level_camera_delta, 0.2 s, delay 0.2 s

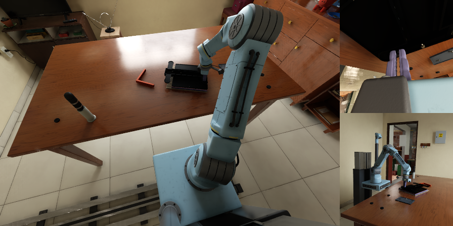R 221 562 619, 18 98 2, 33 -8 94, 6. Base. Camera 622, 0 84 54, 100 0 0

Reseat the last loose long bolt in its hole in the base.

R500501502491505500494 B500500500
